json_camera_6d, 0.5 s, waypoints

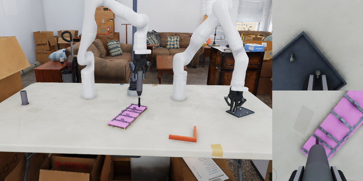R 20 -89 1300, -1 94 34, -97 7 -24, 38. L 602 112 1371, -1 95 33, -98 -7 18, 8. Camera 585, 0 -94 -33
{"right": {"position": [0.020, -0.089, 1.300], "rotation": [0.245, 0.328, -0.912, -0.969, 0.070, -0.235], "gripper": 0.038}, "left": {"position": [0.602, 0.112, 1.371], "rotation": [-0.188, 0.320, -0.929, -0.982, -0.067, 0.176], "gripper": 0.008}}

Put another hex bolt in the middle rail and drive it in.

{"right": {"position": [0.020, -0.090, 1.299], "rotation": [0.245, 0.328, -0.912, -0.969, 0.070, -0.235], "gripper": 0.028}, "left": {"position": [0.602, 0.115, 1.372], "rotation": [-0.188, 0.320, -0.929, -0.982, -0.067, 0.176], "gripper": 0.001}}
